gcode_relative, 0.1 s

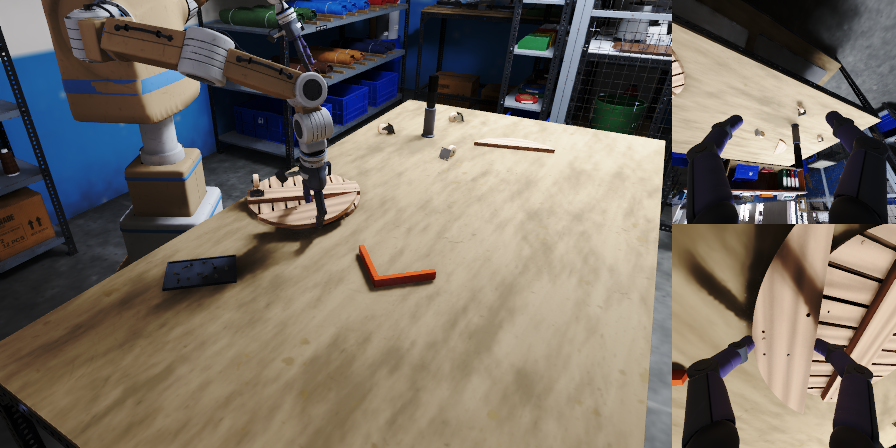R 486 -328 48, -3 20 -98, -38 90 20, 65, tips 0 -41 146, 0 40 146. L 435 272 260, 42 1 -91, 0 100 0, 99, tips 0 58 146, 0 -58 147. Base. Camera 573 -1322 606, -3 86 -51, 100 3 0

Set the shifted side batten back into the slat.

T1 G91 G1 X-2.9 Y7.0 Z-0.3 A-2.7 B-0.4 C-2.3 S50.3
T2 G91 G1 X0.0 Y0.0 Z0.0 A0.0 B0.0 C0.0 S99.0
